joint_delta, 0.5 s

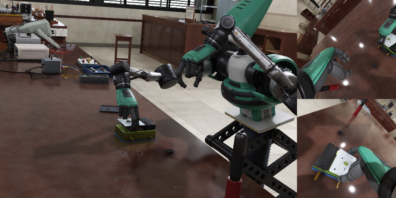R joints 87 2 -47 50 76 -88 -54, 628 41 58, -4 -5 -100, -4 100 -5, 80, tips 16 -2 124, 24 96 126, 7 91 125, -10 42 58, -21 41 53. L joints 98 68 -43 113 77 -99 37, 520 297 279, 0 0 -100, -100 0 0, 31, tips 15 -24 124, 24 -69 125, 6 -70 125, -10 -41 66, -21 -39 60. Torso joints 127. Base. Camera 1100 1374 540, -36 -89 -26, -93 36 8

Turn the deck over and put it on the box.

R500500499499499500501513t500492499i500505500m500513500r500499503l500499502 L500500500500500500500501t500500500i500500500r500500499l500500499 B500500500
